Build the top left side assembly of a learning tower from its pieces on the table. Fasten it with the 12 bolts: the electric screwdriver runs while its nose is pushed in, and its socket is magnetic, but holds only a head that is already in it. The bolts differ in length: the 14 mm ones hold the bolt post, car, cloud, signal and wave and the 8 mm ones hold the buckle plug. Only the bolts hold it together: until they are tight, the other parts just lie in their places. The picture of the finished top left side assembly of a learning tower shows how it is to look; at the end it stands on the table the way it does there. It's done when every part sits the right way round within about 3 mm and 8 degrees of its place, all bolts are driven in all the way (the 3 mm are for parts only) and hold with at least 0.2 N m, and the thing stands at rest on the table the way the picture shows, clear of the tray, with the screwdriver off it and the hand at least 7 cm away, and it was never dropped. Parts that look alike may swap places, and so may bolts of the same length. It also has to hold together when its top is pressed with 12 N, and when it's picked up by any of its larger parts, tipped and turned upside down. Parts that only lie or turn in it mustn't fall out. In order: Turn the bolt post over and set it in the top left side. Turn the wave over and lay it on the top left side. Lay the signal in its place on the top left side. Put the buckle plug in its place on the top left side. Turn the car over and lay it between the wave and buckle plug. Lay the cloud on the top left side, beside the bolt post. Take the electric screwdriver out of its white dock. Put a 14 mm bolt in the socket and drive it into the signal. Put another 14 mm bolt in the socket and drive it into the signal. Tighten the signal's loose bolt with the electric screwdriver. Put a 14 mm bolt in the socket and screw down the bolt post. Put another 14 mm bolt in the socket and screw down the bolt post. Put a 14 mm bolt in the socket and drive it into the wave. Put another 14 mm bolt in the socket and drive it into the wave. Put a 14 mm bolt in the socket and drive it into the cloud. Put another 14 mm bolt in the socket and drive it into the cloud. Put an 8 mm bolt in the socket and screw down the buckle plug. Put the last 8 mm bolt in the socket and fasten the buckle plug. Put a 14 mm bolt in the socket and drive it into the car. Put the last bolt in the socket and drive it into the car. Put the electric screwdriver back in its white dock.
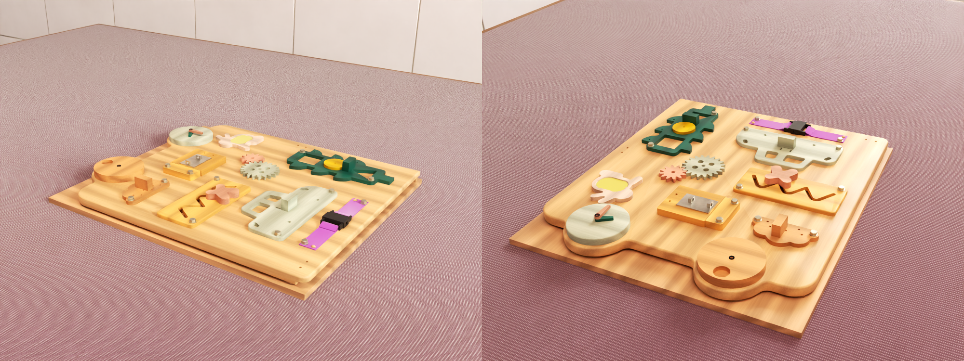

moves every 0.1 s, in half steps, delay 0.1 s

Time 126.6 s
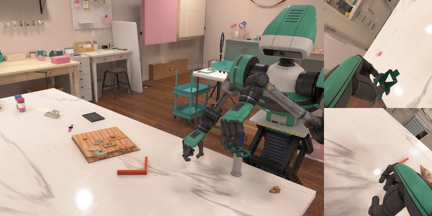C520 R538666535502600503416503445020t517522607i517571608m507544575r490540566l479539560e570648626 L562608468508599486586500551003t515466624i516439625m507455563r490457556l478459551e651604488

L545506531515500508500
L549520536518500509500
L542522531517500507500e540536496
L527516522512500505500
L512508512
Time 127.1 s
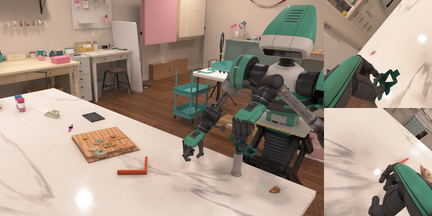C520 R538666535502600503416503445020t517522607i517571608m507544575r490540566l479539560e570648626 L572610477501600498586500551003t515466624i516440625m507455563r490457556l478459551e660612487

hold
hold
L500500500502500499500
hold
B500498500
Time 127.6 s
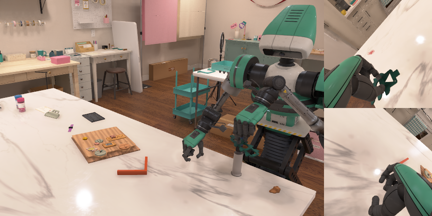C520 R538666535502600503416503445020t517522607i517571608m507544575r490540566l479539560e570648626 L573611478500600500586500551003t515466624i516440625m507455563r490457556l478459551e662613487

B500494500
B500490500
B501485500
B501480500
B501476500
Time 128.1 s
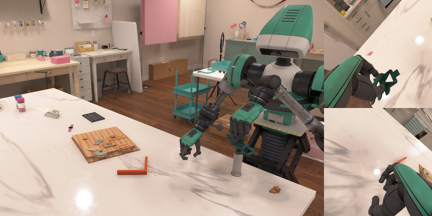C520 R534666538502600503416503445020t517522607i517571608m507544575r490540566l479539560e567648629 L569611481500600501586500551003t515466624i516440625m507455563r490457556l478459551e659613490

B501472500
B501467500
B501463500
B501460500
B501456500
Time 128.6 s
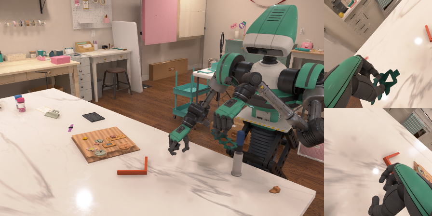C520 R521666549502600503416503445020t517522607i517571608m507544575r490540566l479539560e555648639 L556611492500600500586500551003t515466624i516440625m507455563r490457556l478459551e646613500

B501452500
B502449500
B502446500
B502443500
B501441500
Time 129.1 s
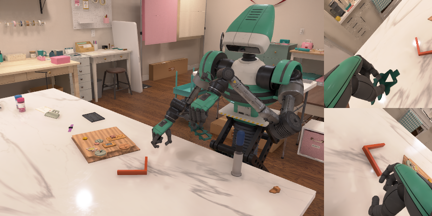C520 R500666567502600503416503445020t517522607i517571608m507544575r490540566l479539560e534648656 L535611510500600501586500551003t515466624i516440625m507455563r490457556l478459551e626613517

B502439500
B502437500
B502435500
B502434500
B502433500
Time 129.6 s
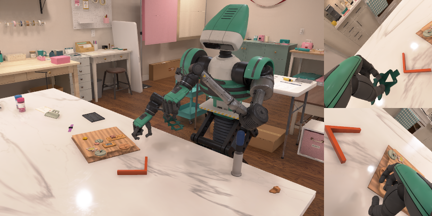C520 R474666589502600503416503445020t517522607i517571608m507544575r490540566l479539560e509648678 L509611532500600500586500551003t515466624i516440625m507455563r490457556l478459551e600613539

B502432500
B502431500
B502431500
B502432500
Li501512496 B502433500
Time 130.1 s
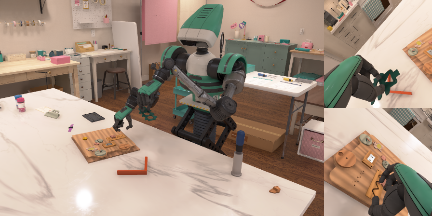C520 R445666613502600503416503445020t517522607i517571608m507544575r490540566l479539560e481648702 L480611556500600500586500551003t515466624i516440625m507455563r490457556l478459551e572613563

B502434500
B502434500
B502436500
B502438500
B502440500
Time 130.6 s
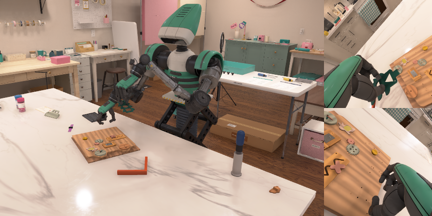C520 R415666639502600503416503445020t517522607i517571608m507544575r490540566l479539560e448648729 L450611581500600500586500551003t515466624i515440625m507455563r490457556l478459551e540613590

B502442500
B502445500
B501448500
B501451500
B501454500
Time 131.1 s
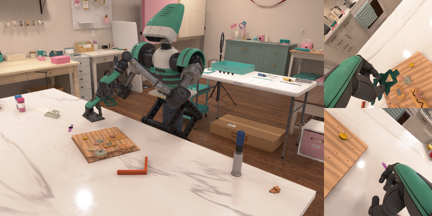C520 R395666656502600503416503445020t517522607i517571608m507544575r490540566l479539560e430648745 L430611599500600500586499551003t515466624i515440625m507455563r490457556l478459551e521613606

B502458500
B501462500
B501465500
B501469500
L502498499 B501474500
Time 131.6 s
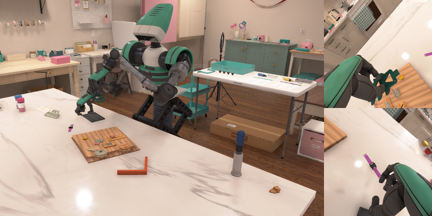C520 R379666670502600503416503445020t517522607i517571608m507544575r490540566l479539560e413648759 L414611612500600500586500551003t515466624i515440625m507455563r490457556l478459551e504613621

B500479500
B501483500
B501487500
B500492500
hold
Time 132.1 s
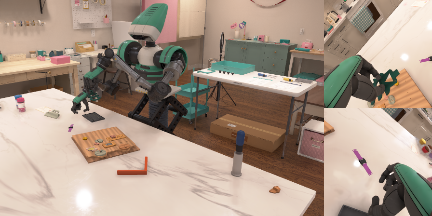C520 R371666676502600503416503445020t517522607i517571608m507544575r490540566l479539560e404648766 L406611618500600500586500551003t515466624i515440625m507455563r490457556l478459551e496613628

hold
hold
hold
hold
Li502512496
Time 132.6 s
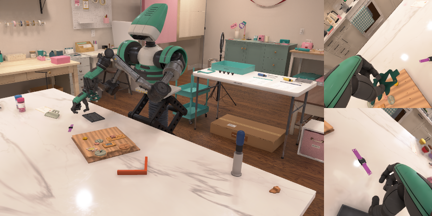C520 R371666676502600503416503445020t517522607i517571608m507544575r490540566l479539560e404648767 L406611618500600500586500551003t515466624i515440625m507455563r490457556l478459551e495613628

hold
hold
hold
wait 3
L500502500
L496514497
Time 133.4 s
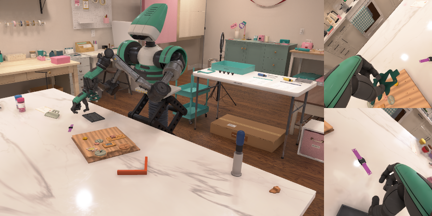C520 R371666676502600503416503445020t517522607i517571608m507544575r490540566l479539560e404648767 L406611619500600500586500551003t515466624i516440625m507455563r490457556l478459551e495613628

L493530495497500499500
L488550490494500496500
L484568486494500496500
L480582483492500497500
L479588484492500497500
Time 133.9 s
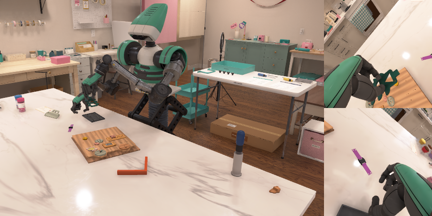C520 R371666676502600503416503445020t517522607i517571608m507544575r490540566l479539560e404648767 L404622616502600497586500551003t515466624i516440625m507455563r490457556l478459551e496617629

L479590484491500495500
L479588484491500495500
L478590482492500497500
L477588485490500498500
L480584487492500497500
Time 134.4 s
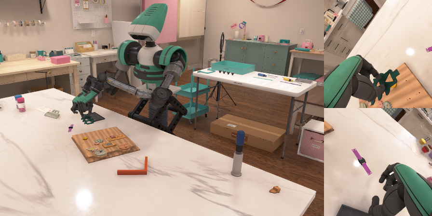C520 R371666676502600503416503445020t517522607i517571608m507544575r490540566l479539560e404648767 L398646611506599490586500551003t515466624i516440625m507455563r490457556l478459551e497623633

L483576488493500499500
L488564493496500500500
L494548496496500500500
L497528499
L498516501
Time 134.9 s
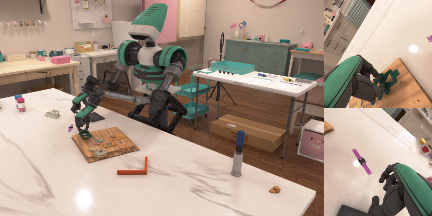C520 R371666676502600503416503445020t517522607i517571608m507544575r490540566l479539560e404648767 L394665608509598485586500551003t515466624i516440625m507455563r490457556l478459551e495628637

hold
Lt500490497
hold
hold
Lt501490497
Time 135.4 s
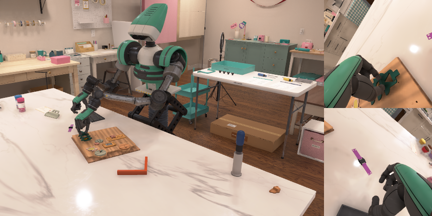C520 R371666676502600503416503445020t517522607i517571608m507544575r490540566l479539560e404648767 L394667608508598484586501551004t515466624i516440625m507455563r490457556l478459551e495628638

hold
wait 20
Lt502490497
hold
hold
hold
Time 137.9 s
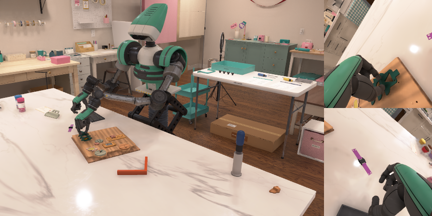C520 R371666676502600503416503445020t517522607i517571608m507544575r490540566l479539560e404648767 L394667608508598484586501551004t516466624i516440625m507455563r490457556l478459551e495628638

L502500499
L503506501496496502500e505500497
L504510503495494503500t500490497
L503508501495496503500
L500506500
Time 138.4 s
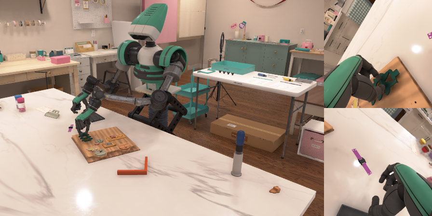C520 R371666676502600503416503445020t517522607i517571608m507544575r490540566l479539560e404648767 L394668608508598482585503553004t516466624i516440625m507455563r490457556l478459551e496629638

L500504500
hold
Lt501490497
L502500499t501489497
hold
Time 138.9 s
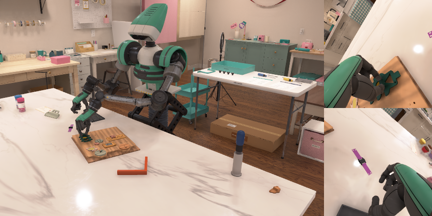C520 R371666676502600503416503445020t517522607i517571608m507544575r490540566l479539560e404648767 L394669608507598481584504554001t515465624i516443624m507455563r490457556l478459551e496629638

L502500499
hold
L501500497
hold
L500500500
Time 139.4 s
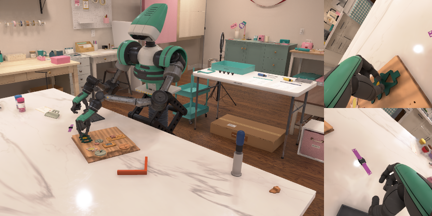C520 R371666676502600503416503445020t517522607i517571608m507544575r490540566l479539560e404648767 L395670608507598481584504554000t515464624i516443624m507455563r490457556l478459551e497629638

L501504502
L499506503t501494498i501506498
L499508503
L499510503i501506498
L499510503502500499500t501493498i501507498
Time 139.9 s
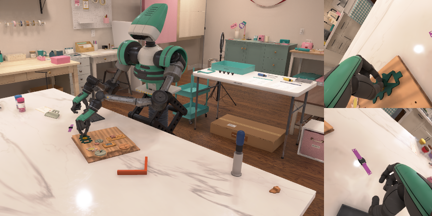C520 R371666676502600503416503445020t517522607i517571608m507544575r490540566l478539560e404648767 L395669608507598481584505554000t515459623i517446624m507455563r490457556l477459551e496629638

L500510500t501494498i501506498
Lt501498499i500502499m499501502r500500502l501500502
L501510502t501506501i499494501m499501506r500502506l501501504
Lt500512502i498488502m499503508r500503507l502503506
Lt499512502i498488502m500501508r500502508l501502507
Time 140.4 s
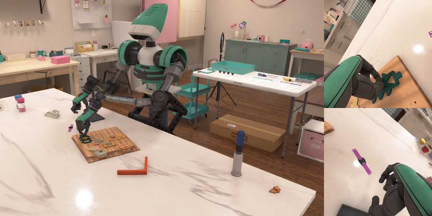C520 R371666676502600503416503445020t517522607i517571608m507544575r490540566l479539560e404648767 L395670608507598481584504554000t515460623i517446624m506456565r490458558l478459553e496629638

Lm500500506
Lt500503500m500499503
hold
hold
hold
Lt500502500i500499499
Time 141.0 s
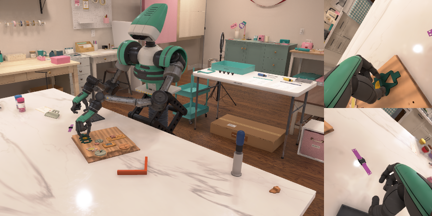C520 R371666676502600503416503445020t517522607i517571608m507544575r490540566l479539560e404648767 L395671608507598482584504554011t515472624i515434626m506457574r490460566l479461560e496630638

Lt500505500i500496499
L500498500i500496500
hold
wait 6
L500498500
L500494500
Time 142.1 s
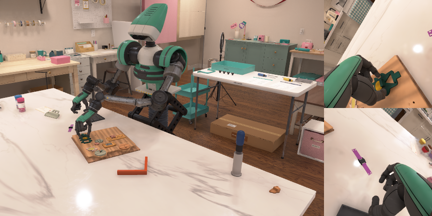C520 R371666676502600503416503445020t517522607i517571608m507544575r490540566l479539560e404648767 L395671608507598482584504554018t515476624i515430626m506457574r490460566l479461560e496629638

L500482500
L500468500
L500460500
L500460500
L502470499
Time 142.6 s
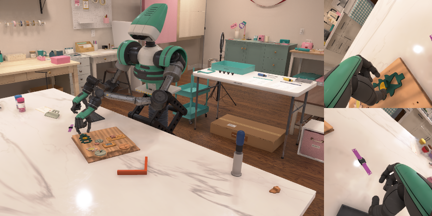C520 R371666676502600503416503445020t517522607i517571608m507544575r490540566l479539560e404648767 L394665608507598482584504554018t515476624i515430626m506457574r490460566l479461560e496628637

L500484500
hold
hold
hold
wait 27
L499502503503500501500
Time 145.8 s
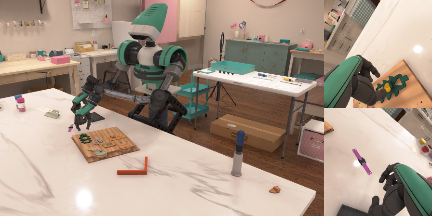C520 R371666676502600503416503445020t517522607i517571608m507544575r490540566l479539560e404648767 L394661608507598482584504554018t515476624i515430626m506457574r490460566l479461560e496627637

L494506510506500504500
L488514521512502505500t500502500i500499500
L480522532519502506500
L476528537522502509500i500498500
L481528529517502507500
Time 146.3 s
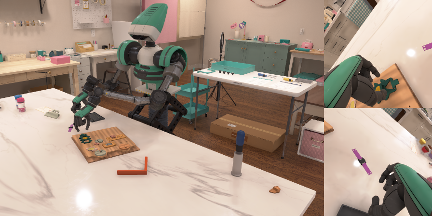C520 R371666676502600503416503445020t517522607i517571608m507544575r490540566l479539560e404648767 L391665613503600492585502553020t515478624i515429626m506457574r490460566l479461560e494628638

L489526519512502505500
L495524509
L499518503
L500512500
L500508500
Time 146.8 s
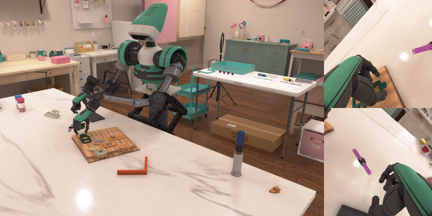C520 R371666676502600503416503445020t517522607i517571608m507544575r490540566l479539560e404648767 L388671617500600500585501552021t515478624i515428626m506457574r490460566l479461560e494631641

hold
hold
Lt500499500i500502500
Lt501496500i501505499
Lt501489498i501511498m500500498r500499498l500500498
Lt502480495i503520494m500500497r500500497l500500497
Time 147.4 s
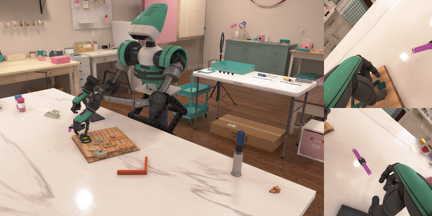C520 R371666676502600503416503445020t517522607i517571608m507544575r490540566l479539560e404648767 L388672617500600500585501552016t515476624i515432625m506457574r490460566l479461560e494631642

Lt503472490i504526490m500500497r500500497l501500497
Lt499507502i498492502m500500502r500500502l500500502
Lt498512504i497487505
Lt499512504r500500502l500500502
Lt500502501
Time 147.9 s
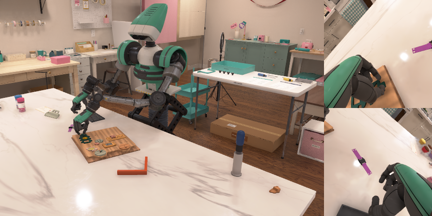C520 R371666676502600503416503445020t517522607i517571608m507544575r490540566l479539560e404648767 L388672617500600500585501552008t515469623i515437625m506457574r490460566l479461559e494631642

Lt500498500i500501500
Lt501491498i501506498m500500498r500500499l500500499
Lt501486496i502512496m500500497r500500497l500500497
Lt502483495i503515495m500500497
Lt501488496i502511496m500500497r500500497l501500497
L500498500i501507498m500500497r500500497
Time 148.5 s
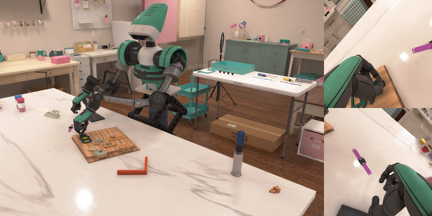C520 R371666676502600503416503445020t517522607i517571608m507544575r490540566l479539560e404648767 L388672617500600500585501552000t516458621i517446622m506457572r490460563l479461557e494631642

L500484500t500497499i500503499m500500499r500500499
L501466502t499505502i499497502m500500502r500500502l500500501
L503456501t499517503i498486503m500500505r500500502l499500503
L502456499t499518503i498485503r500500502
L500470500r500500502l500500503e496486488
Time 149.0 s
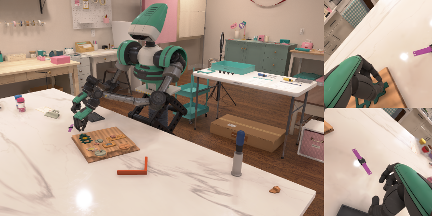C520 R371666676502600503416503445020t517522607i517571608m507544575r490540566l479539560e404648767 L389666617499600500585501552000t515463623i516442624m506457572r490460563l479461557e494630640

Lr500500503l500500502
L500498500
hold
hold
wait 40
L505494497
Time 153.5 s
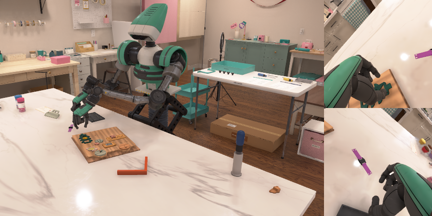C520 R371666676502600503416503445020t517522607i517571608m507544575r490540566l479539560e404648767 L389662617500600500585501552018t515477625i515431626m506457574r490460566l479461560e493628639

Rt500501500 L516486492
R495498494500504500500 L534474483500498500500
R485498483498510501500i500499500 L553460476
R471498463499522503500t500502499i500498499m500500499 L564450471500496500500
R454500447499532503500t500504499i501496499m500500498r500500498l500501498 L571448467
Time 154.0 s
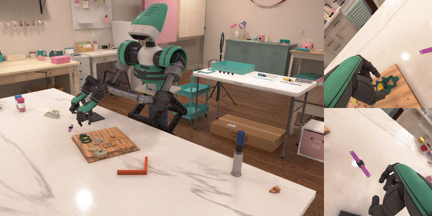C520 R369666673502600502413503450019t517523607i517571608m507544575r490540566l479539560e404648765 L397655613499600499585501553018t515477625i515431626m506457574r490460566l479461560e499628636

R447500437497538504500t500507498i501493498m500500497r500500497l501500497 L574446465502496499500
R444500436497538504500t500509498i501492497m500500497r500500497l501500497 L573444464501496497500
R454498447497534504500t501505499i501496499m500500497r500500497l501500497 L573444464501496497500
R468498462497524504500t500496502i499505502m499500502r500500502l500500502e488476453 L574444465502496499500
R480500478497514504500r500500502l500500502 L575444467502496499500
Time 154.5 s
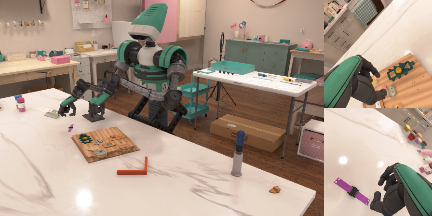C520 R356666658501600500402501480006t517532604i518563605m507544570r490540562l480539556e403644743 L417641604499600499582501557018t515477625i515431626m506457574r490460566l479461560e514625630

Rm500500503 L574444465
Rr500500502l500500502 L573444464499496498500
Rt500499500m500500501 L573442464
L574442465502496499500
L575444467502496499500
